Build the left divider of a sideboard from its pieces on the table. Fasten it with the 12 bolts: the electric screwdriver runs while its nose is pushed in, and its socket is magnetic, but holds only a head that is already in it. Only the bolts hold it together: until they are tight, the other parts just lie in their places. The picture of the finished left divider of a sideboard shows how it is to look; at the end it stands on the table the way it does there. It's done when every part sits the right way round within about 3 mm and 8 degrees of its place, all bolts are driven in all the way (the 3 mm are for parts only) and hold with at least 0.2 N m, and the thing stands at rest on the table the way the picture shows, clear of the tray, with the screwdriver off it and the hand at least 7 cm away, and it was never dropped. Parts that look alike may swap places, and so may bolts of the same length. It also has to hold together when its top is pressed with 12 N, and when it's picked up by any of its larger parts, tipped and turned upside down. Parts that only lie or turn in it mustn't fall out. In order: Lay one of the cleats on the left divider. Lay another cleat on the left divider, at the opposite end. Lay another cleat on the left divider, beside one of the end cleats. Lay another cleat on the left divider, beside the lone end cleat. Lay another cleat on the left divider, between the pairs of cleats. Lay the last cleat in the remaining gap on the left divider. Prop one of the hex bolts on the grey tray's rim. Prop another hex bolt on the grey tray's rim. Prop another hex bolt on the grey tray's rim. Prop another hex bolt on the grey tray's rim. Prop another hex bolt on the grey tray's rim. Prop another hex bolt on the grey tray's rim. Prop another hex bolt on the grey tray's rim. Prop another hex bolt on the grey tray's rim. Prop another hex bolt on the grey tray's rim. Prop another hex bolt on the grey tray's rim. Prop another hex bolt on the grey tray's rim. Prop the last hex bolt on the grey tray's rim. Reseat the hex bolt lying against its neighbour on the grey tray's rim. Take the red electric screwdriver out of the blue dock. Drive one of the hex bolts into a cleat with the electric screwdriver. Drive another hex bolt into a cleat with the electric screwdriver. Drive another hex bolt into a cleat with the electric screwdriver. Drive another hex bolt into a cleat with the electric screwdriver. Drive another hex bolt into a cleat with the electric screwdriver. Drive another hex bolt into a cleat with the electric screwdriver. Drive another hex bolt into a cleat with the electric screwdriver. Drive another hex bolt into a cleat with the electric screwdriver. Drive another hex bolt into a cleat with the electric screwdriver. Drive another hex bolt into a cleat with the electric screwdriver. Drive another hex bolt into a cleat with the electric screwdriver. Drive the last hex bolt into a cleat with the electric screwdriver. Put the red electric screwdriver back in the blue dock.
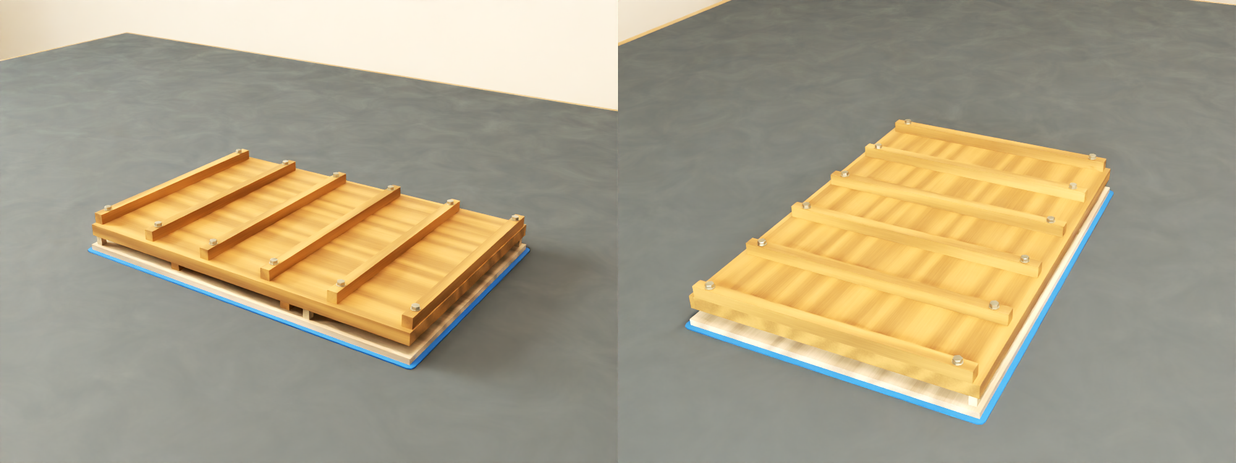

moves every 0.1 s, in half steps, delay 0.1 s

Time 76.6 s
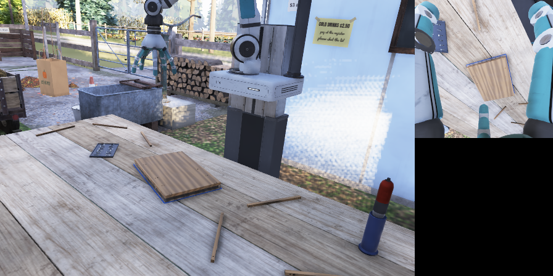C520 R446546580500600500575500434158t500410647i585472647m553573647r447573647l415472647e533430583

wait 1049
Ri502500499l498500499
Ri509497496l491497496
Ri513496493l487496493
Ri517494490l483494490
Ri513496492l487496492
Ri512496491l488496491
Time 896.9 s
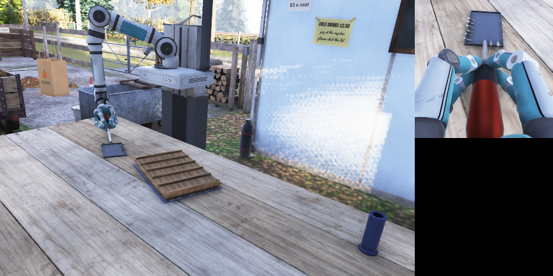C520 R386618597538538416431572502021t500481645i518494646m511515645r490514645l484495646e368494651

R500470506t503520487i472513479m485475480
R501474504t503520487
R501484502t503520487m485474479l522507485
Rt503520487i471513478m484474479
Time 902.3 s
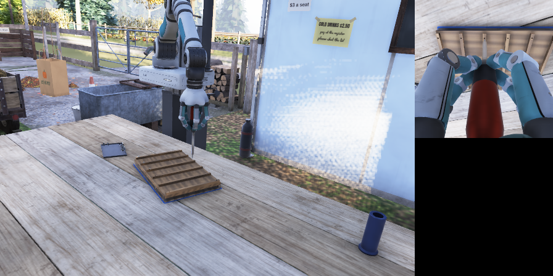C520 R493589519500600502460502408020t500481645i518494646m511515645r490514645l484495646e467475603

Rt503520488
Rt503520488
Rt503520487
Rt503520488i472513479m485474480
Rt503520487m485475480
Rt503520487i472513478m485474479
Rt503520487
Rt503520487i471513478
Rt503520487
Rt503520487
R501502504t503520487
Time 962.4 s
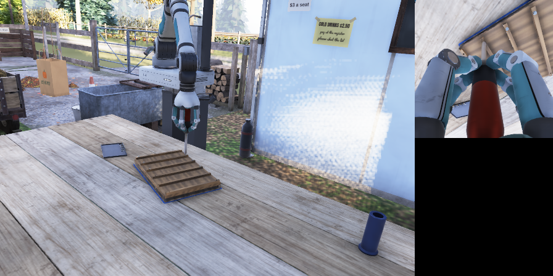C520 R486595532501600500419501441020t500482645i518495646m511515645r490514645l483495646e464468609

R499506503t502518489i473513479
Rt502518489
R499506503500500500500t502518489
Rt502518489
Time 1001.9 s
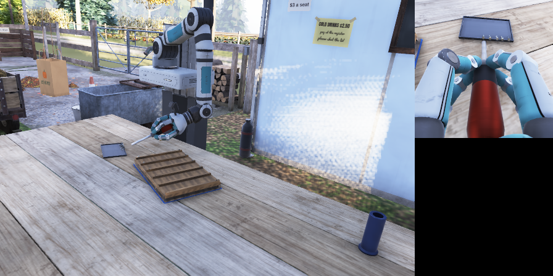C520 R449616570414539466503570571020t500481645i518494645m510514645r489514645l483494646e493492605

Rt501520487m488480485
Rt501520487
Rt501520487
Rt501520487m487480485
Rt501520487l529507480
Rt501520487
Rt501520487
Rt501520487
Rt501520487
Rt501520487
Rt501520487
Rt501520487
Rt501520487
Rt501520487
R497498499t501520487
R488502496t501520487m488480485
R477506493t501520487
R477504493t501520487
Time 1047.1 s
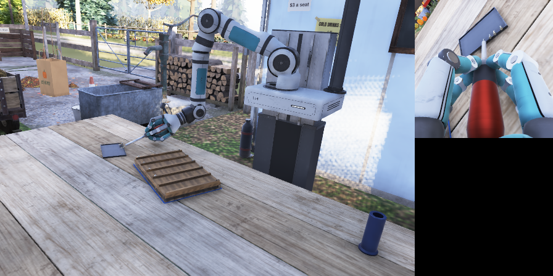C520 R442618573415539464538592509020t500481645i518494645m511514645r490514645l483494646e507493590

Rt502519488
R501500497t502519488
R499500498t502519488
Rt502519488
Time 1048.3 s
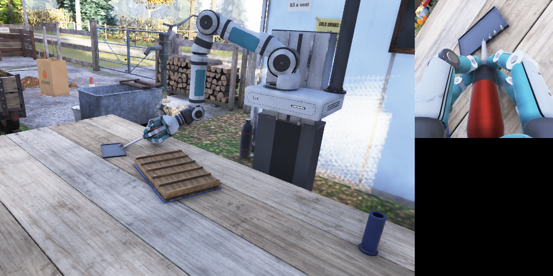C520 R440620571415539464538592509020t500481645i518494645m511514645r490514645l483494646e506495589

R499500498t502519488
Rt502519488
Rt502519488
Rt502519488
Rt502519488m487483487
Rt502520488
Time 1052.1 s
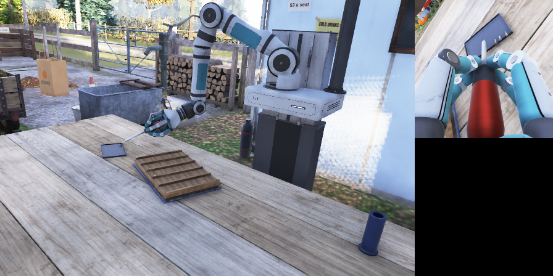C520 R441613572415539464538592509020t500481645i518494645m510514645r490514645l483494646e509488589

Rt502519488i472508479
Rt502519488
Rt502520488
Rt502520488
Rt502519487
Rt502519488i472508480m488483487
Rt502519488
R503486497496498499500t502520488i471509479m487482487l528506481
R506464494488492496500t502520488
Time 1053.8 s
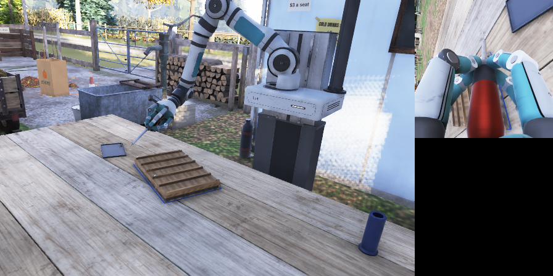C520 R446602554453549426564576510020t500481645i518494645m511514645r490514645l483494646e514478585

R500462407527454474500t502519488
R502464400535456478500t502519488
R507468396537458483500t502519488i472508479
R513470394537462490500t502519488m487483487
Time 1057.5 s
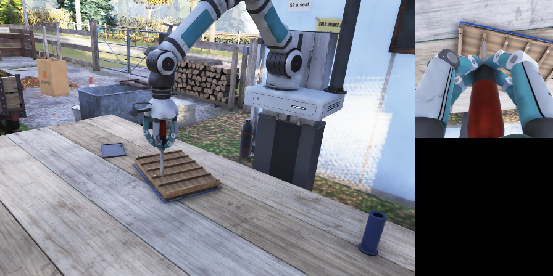C520 R470589470501600500520500598019t500481645i518494645m510514645r490514645l483494646e534464521

R501510502t502520487
R501508502t502520487
R501508502t502520487
Rt502520487
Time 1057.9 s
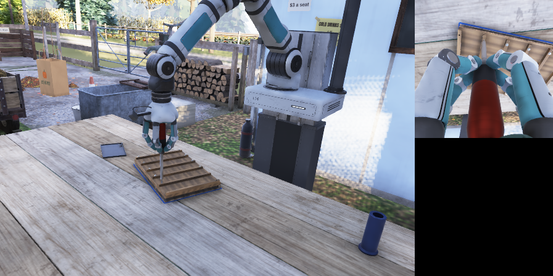C520 R470592470501600500520500598019t500482645i518494645m510514645r490514645l483494646e533466520

Rt502520487
Rt502520487
Rt502520487
Rt502520487
R501498502t502520487
R501502504t502520487
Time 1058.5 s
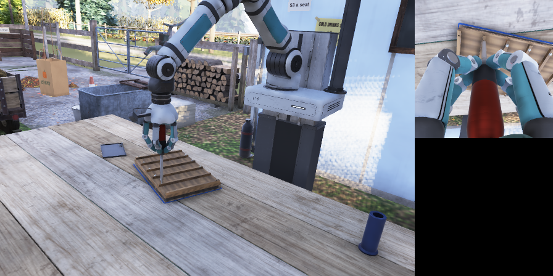C520 R470593470501600500520500598019t500482645i518494645m510514645r490514645l483494646e532466520

R501504504t502520487
R501506502t502520487
R501508502t502520487
R501506502t502520487
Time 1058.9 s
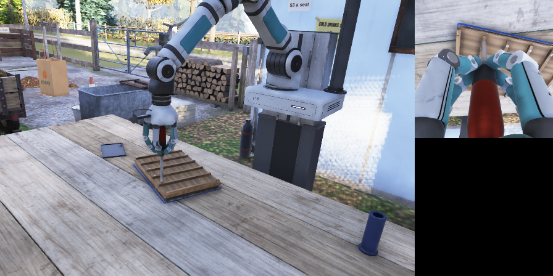C520 R470594471501600500520500598019t500481645i518494645m510514645r490514645l483494646e532467520

R501508504t502520487
R501508504t502520487m487481486r518476477
R501508502t502520487
Rt502520487
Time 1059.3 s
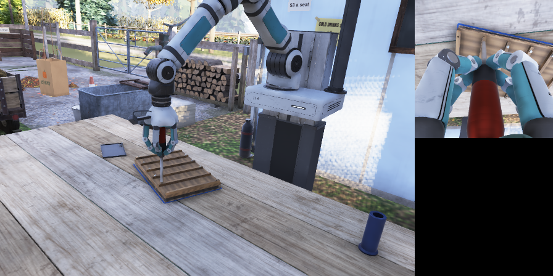C520 R470595471501600500520500598019t500482645i518494645m510514645r490514645l483494646e531467519

Rt502520487i470508477r518475477
Rt502521487
R501508502t502521487
Rt502521487
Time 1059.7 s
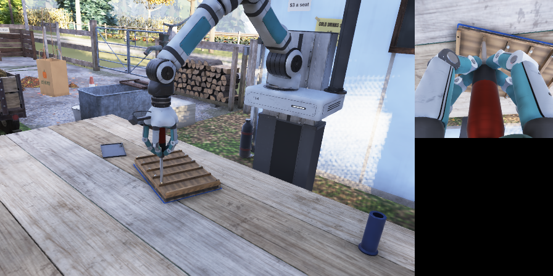C520 R470595470501600500520500598019t500482645i518494645m511514645r490514645l483495646e531467519

R501508504t502520487i470508478
Rt502520487
Rt502520487
Rt502520487i470508477
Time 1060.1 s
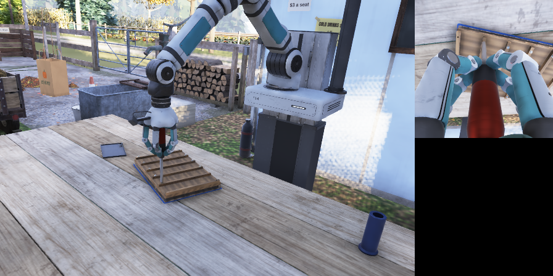C520 R470595470501600500520500598019t500482645i518494645m511514645r490514645l483495646e531468519

R503508503t502521487
Rt502521487
R501508504t502521487i470508478
Rt502520487
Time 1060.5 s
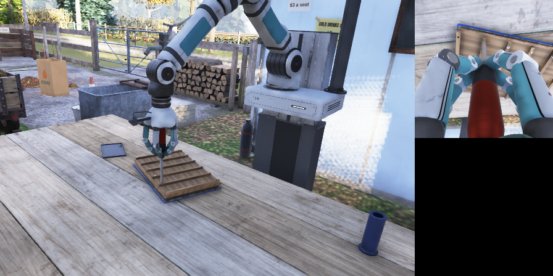C520 R470595470501600500520500598019t500482645i518494645m511514645r490514645l483495646e531468519

R501508504t502520487m486481486r517475477
Rt502520487
R501510504t502520487i470508477
Rt502521487
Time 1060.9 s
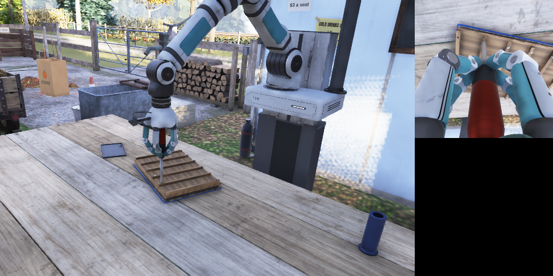C520 R470596470501600500520500598019t500482645i518494645m510514645r490514645l483495646e531468519

Rt502521487
Rt502521487
Rt502520487
Rt502520487i470508478
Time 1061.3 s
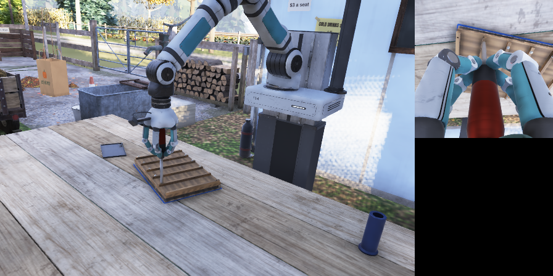C520 R470596470501600500520500598019t500482645i518494645m510514645r490514645l483495646e531468519

Rt502520487
R503510501t502521487i470508477
Rt502521487
Rt502520487
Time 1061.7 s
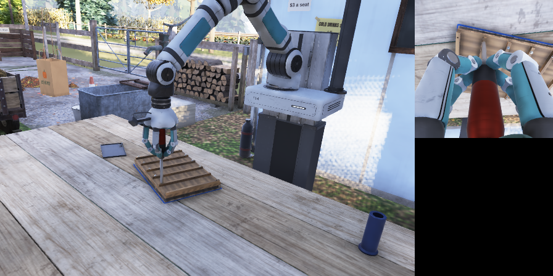C520 R470596470501600500520500598019t500482645i518494645m510514645r490514645l483495646e531468519

Rt502520487i470508478
R501510504t502520487
Rt502520487i470508477
Rt502521487m486481485
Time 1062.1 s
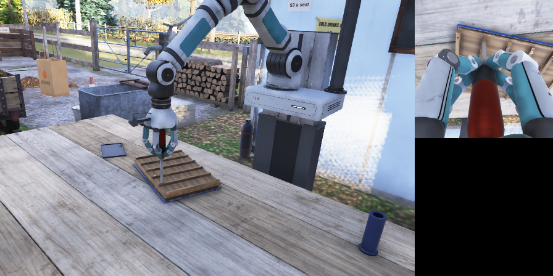C520 R470596470501600500520499598019t500482645i518494645m510514645r490514645l483495646e531468519

R501512504t502521487
Rt502521487
Rt502520487
Rt502520487i470507478
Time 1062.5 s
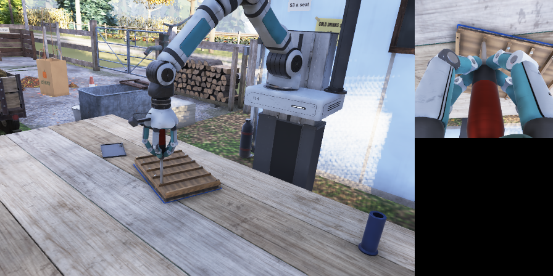C520 R470596470501600500520500598019t500482645i518494645m510514645r490514645l483495646e531468519

Rt502520487
Rt502521487i470508477
Rt502521487
Rt502521487
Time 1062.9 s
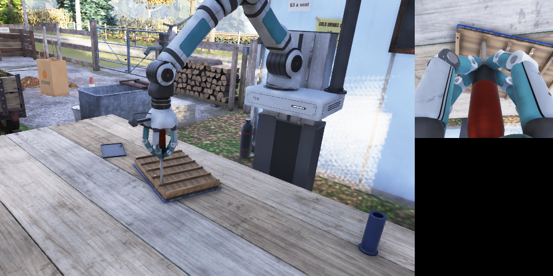C520 R470596470501600500520500598019t500482645i518494645m510514645r490514645l483495646e531468519

Rt502521487
Rt502520487i470507478
Rt502520487
Rt502520487
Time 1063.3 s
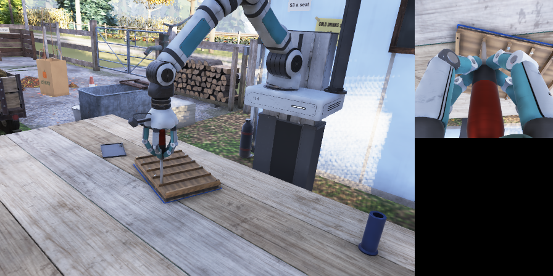C520 R470596470501600500520500598019t500482645i518494645m510514645r490514645l483495646e531468519

Rt502521487i470508477
Rt502521487
Rt502521487
Rt502521487i470507478
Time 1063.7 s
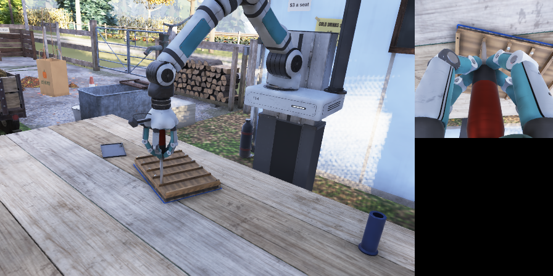C520 R470597470501600500520500598019t500482645i518494645m510514645r490514645l483495646e531468519

Rt502521487
Rt502520487r517475478
Rt502520487
Rt502520487
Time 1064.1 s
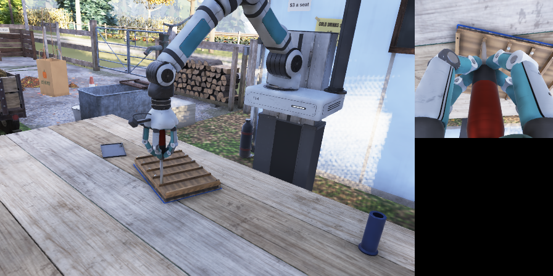C520 R470597470501600500520500598019t500482645i518494645m510514645r490514645l483495646e531468519

R499508503501500502500t502521487i471512478m482484486l529501481
R499508503t502521487i473514479m480486486r511472478l529498481
Rt502521487i472512478
Rt502520487m484483486l529502480
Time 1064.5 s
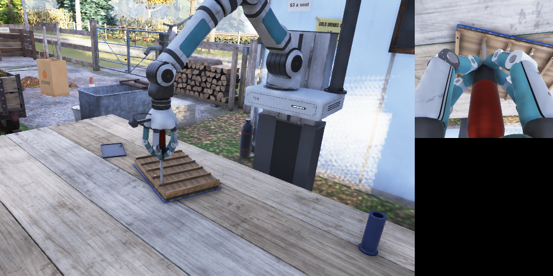C520 R470597470501600501519499598020t500481645i517493645m512513645r491515645l483496646e531468518

Rt502521487
Rt502521486i471509478l529505480
Rt502521486r517475478
Rt502521486
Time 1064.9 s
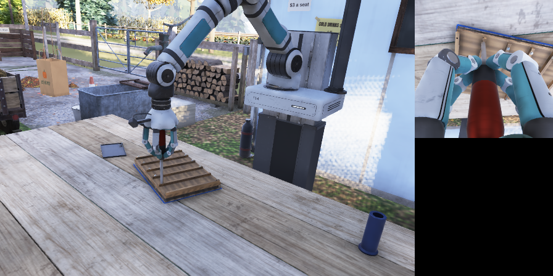C520 R470597470501600501520499598020t500481645i517495645m510514645r489514645l483494646e531468518

Rt502521487
Rt502521487
Rt502521487
Rt502521486m487481486
R501506504t502521486
R501496504t502521486
R501486504t502521486
R501480504t502521486
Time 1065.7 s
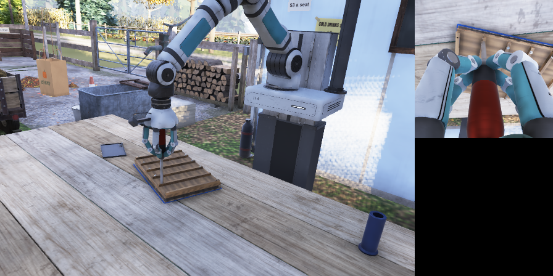C520 R470596470501600501520499598020t500481645i518494645m510514645r490514645l483494646e531468519

R499472509497500499500t502522486
R487460530490502495500t502522486
R474460555482504491500t502522486i470509478
R462478581477506487500t502522486
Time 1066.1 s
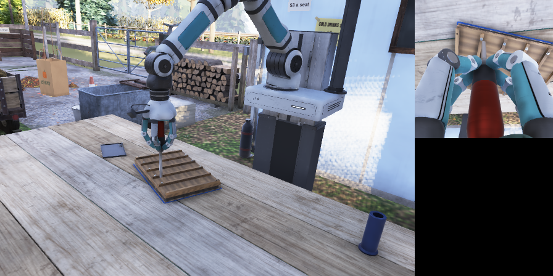C520 R468590474503600496521504598020t500481645i518494645m510514645r490514645l483494646e532465522

R456496593473508484500t502522486
R458506599470510485500t502522486
R462508600468512488500t502522486
R467510602468512492500t502521486i471509478
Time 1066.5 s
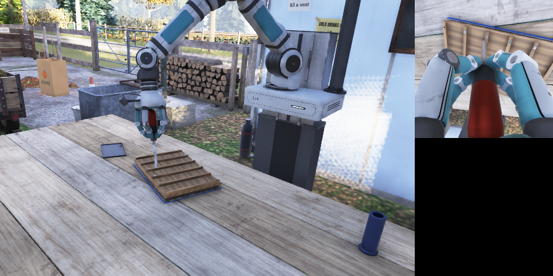C520 R460589491512597477527519594020t500481645i518494645m510514645r490514645l483494646e526464536

R471512601465514497500t502521486
R478514603464516500500t502521486
R482516603463516504500t502522486
R487520604463520510500t502522486i470509478
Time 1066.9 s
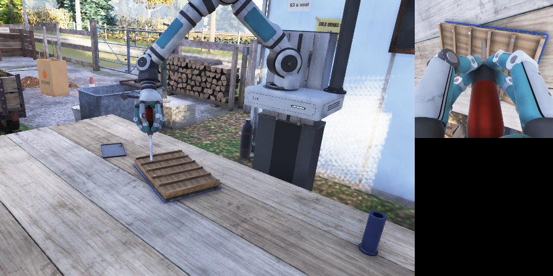C520 R453592515510585448539544581020t500481645i518494645m510514645r490514645l483494646e519466552

R492522602465522514500t502522486
R496526601467526520500t502522486
R501528597468528524500t502522486
R508526590474530528500t502522486
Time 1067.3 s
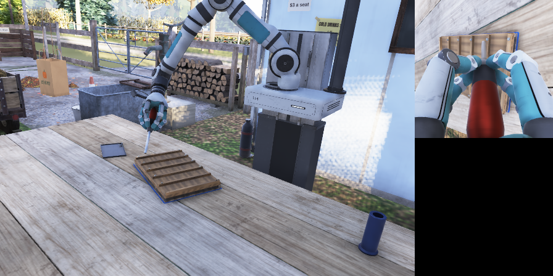C520 R450597537489568428545568558020t500481645i518494645m510514645r490514645l483494646e515471569

R509522583479530532500t502522486
R511518575486532534500t502521486
R510516566493532536500t502521486i471508478
R507516557502530537500t502521486
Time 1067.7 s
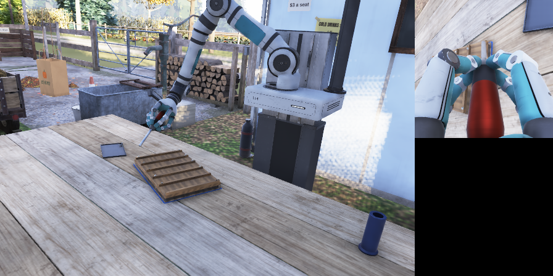C520 R451602555457551425537585537020t500481645i518494645m510514645r490514645l483494646e515476585

R503514552510530537500t502522486i470508478l529506480
R500510549519528536500t502522486
R497506547527526535500t502522485i470508477m486481485
R491506547532526533500t502522486
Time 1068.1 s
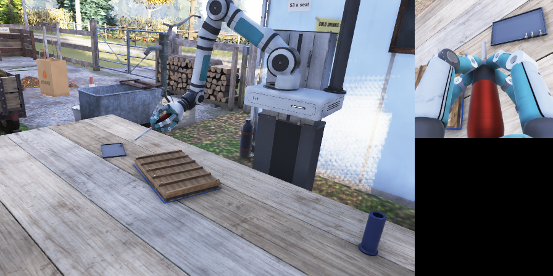C520 R450605566433542439523590537020t500481645i518494645m510514645r490514645l483494646e515480592

R488510544535524528500t502522486i470508478
R488526534530518519500t502522486
R489538523522510509500t502522486
R492542509514504504500t502522486
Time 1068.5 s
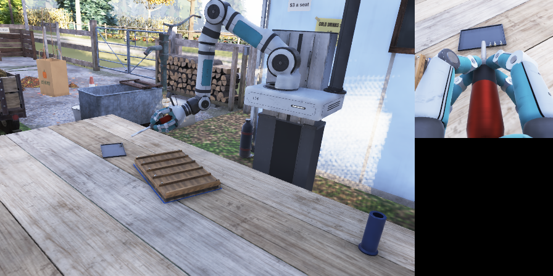C520 R447610577415539463513582556019t500481645i517494645m510514645r490514645l483494646e513484594

R497536499506502500500t502522486
R502520495t502522486
R503504497t502522486m487481486
Rt502522486
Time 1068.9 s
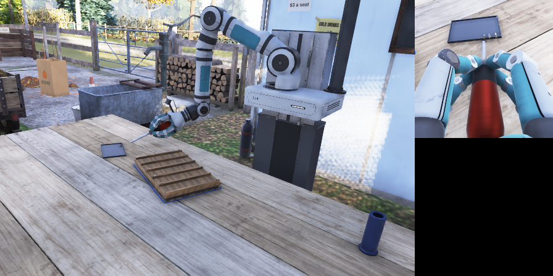C520 R446616578415540466513579560019t500481645i517494645m510514645r490514645l483494646e510490594

Rt502522486
Rt502522486
Rt502522486
Rt502522486l528506480
Rt502522486
Rt502522486
Rt502522486
Rt502522486
Rt502522486
Rt502522486
Rt502522486
Rt502522486
Rt502522486
Rt502522486
Rt502522486
Rt502522486
Rt502522486
Rt502522486
Rt502522486
Rt502522485
Rt502522485
Rt502522486
Rt502522486m487481485l529506480
Rt502522486m487480485
Rt502522486
Rt502522486
Rt502522486m487481485
Rt502522486i470507478
R499498498t502522486
R488500496t502522485
R478502493t502522485
R480502492t502522485
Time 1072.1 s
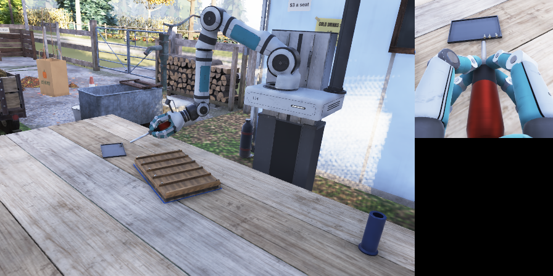C520 R445617577415540466513579560019t500481645i517494645m510514645r490514645l483494646e509491593

R487502494t502522485i470508477
R493500498t502523485
R496498499t502523485i469508477m486480484r517475477
R497498499t502523485l529506479
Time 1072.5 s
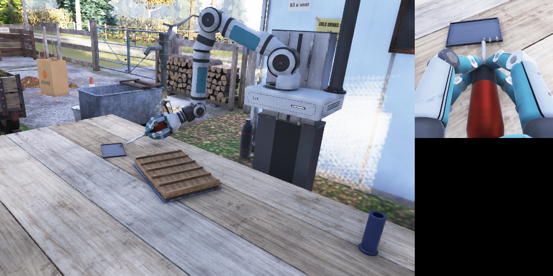C520 R441618576415540466513579560019t500481645i517494645m510514645r490514645l483494646e508492592

R497498499t502523485
Rt502522485
Rt502522486m487480485l529506480
R502498499t502522485r517475478
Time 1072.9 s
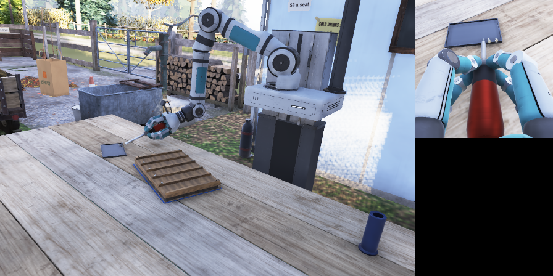C520 R440618576415540466513579560019t500481645i517494645m510514645r490514645l483494646e508492591

Rt502523485
Rt502523485
Rt502523485
Rt502522486
Rt502522486
Rt502522486i470507478
Rt502522485
Rt502522485
Rt502522485m487481485r516475478
R499500498t502523485i470508477
R497500499t502523485
Rt502523485i469508477m486480484
R499498498t502523485
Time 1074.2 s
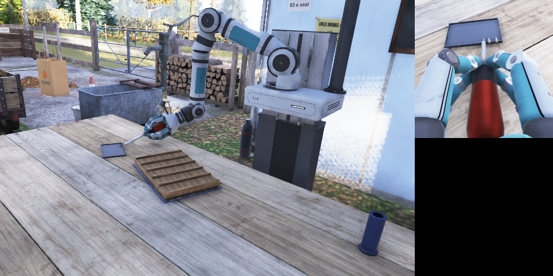C520 R440618576415540466513579560019t500481645i517494645m510514645r490514645l483494646e507493591

R499500498t502523485
Rt502522486m487480485
R500500500t502522486
R499500498t502522485i470507477
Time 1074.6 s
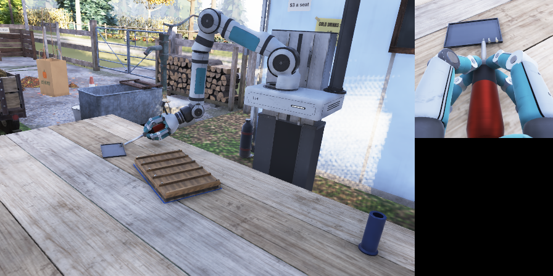C520 R439619576415540466513579560019t500481645i517494645m510514645r490514645l483494646e507493591

Rt502522485
R499498498t502522485i470507478
R497498499t502523485
R497500499t502523485i469508477
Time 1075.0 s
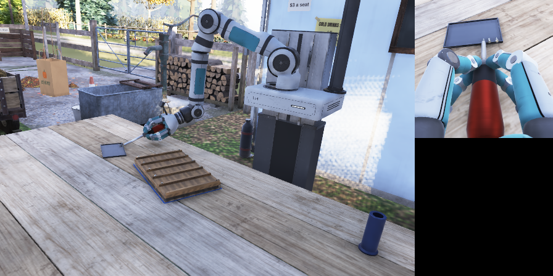C520 R439619575415540466513579560019t500481645i517494645m510514645r490514645l483494646e507494591

R499500498t502523485
Rt502522485
R500498500t502522486
Rt502523485i470507477
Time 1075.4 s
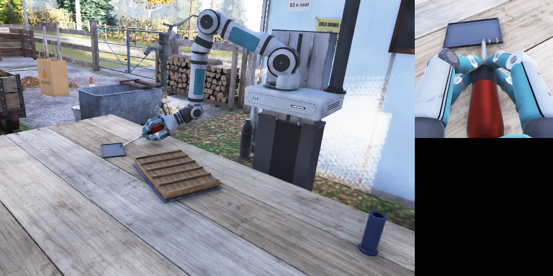C520 R438619575415540466513579560019t500481645i517494645m510514645r490514645l483494646e506494590

Rt502523485
Rt502523485
Rt502522486
Rt502522486
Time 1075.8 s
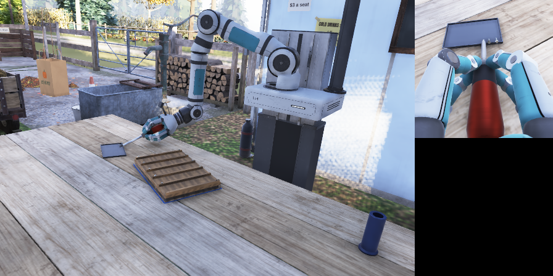C520 R438620575415540466513579560019t500481645i517494645m510514645r490514645l483494646e506494590

Rt502522485i470507478
Rt502523485
Rt502523485
R499498498t502523485
R497500499t502522486
R497502497t502522486
R497502497t502522486
R497502497t502522485
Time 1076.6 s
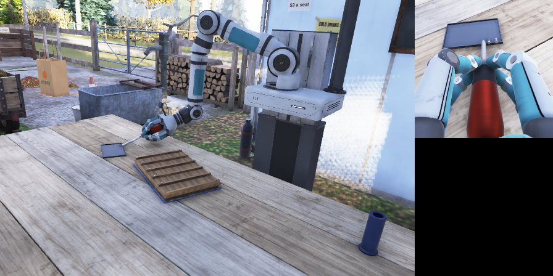C520 R438620575415539466513579560019t500481645i517494645m511514645r490514645l483494646e506495590

Rt502522485
Rt502522485
Rt502523485
R501498497t502523484i469508477m486480484r517475477l529506479
R504494501t502523485
R507490502t502523485r517474477
